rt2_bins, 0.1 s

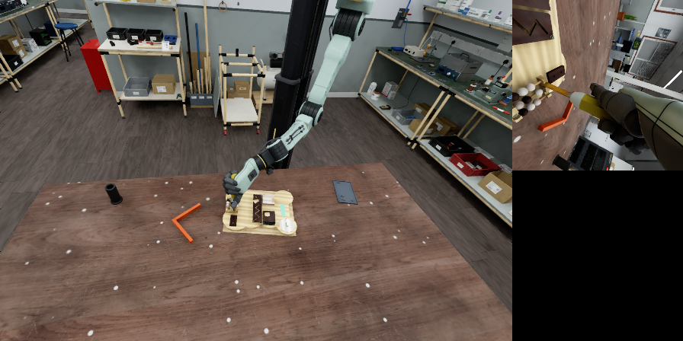R -11 -757 927, -82 -41 -40, 48 -88 -8, 0, tips 80 114 95, 28 40 84, 6 38 70, -16 37 60. Base. Camera 407 -1215 1592, -37 64 -68, 82 57 9

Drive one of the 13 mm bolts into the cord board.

0 128 128 128 128 128 128 255 128 128 128 128 128 128 128 128 128 128 128 128 128 128 128
